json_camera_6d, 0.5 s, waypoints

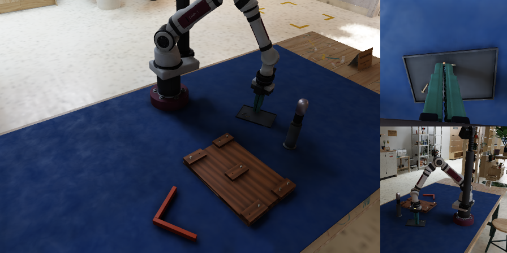R 279 -73 1197, -5 74 68, 77 46 -45, 2. Camera 741, 1 -76 -65
{"arm": {"position": [0.279, -0.073, 1.197], "rotation": [0.640, -0.498, 0.586, 0.767, 0.460, -0.447], "gripper": 0.002}}

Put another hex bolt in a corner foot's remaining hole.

{"arm": {"position": [0.277, -0.080, 1.188], "rotation": [0.633, -0.502, 0.590, 0.773, 0.455, -0.443], "gripper": 0.000}}
